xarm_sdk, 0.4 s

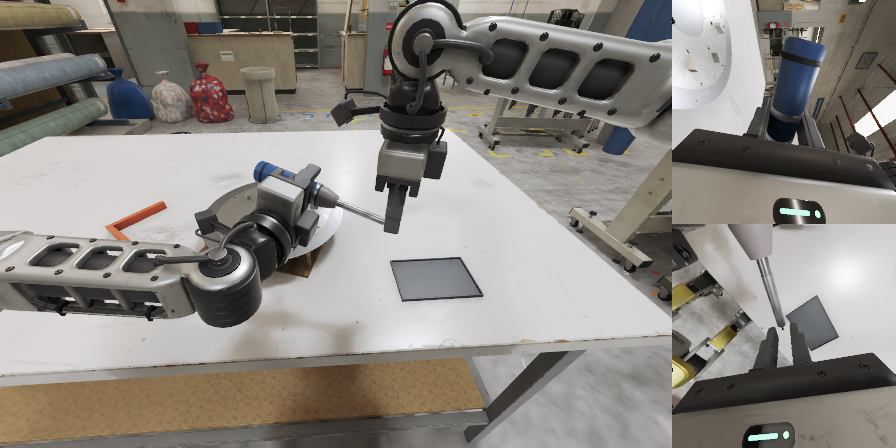R 420 -109 171, 0 1 -100, 93 -38 0, 18. L 490 8 194, 93 -37 -1, -8 -23 97, 34. Base. Head -4 38. Camera 126 -6 398, 78 -6 -62, -7 -100 0
right.set_servo_cartesian([420.3, -109.0, 170.9, 179.9, -0.3, 67.9])
right.set_gripper_position(137)
left.set_servo_cartesian([490.4, 8.4, 193.6, 90.4, -14.1, 67.9])
left.set_gripper_position(260)
base.move(0.0, 0.0, 0.0)
head.move(-4.1, 38.1)

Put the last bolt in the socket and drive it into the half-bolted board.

right.set_servo_cartesian([417.3, -116.4, 169.7, 179.9, -0.4, 67.9])
left.set_servo_cartesian([492.9, 13.4, 195.5, 90.6, -14.5, 67.9])
left.set_gripper_position(0)
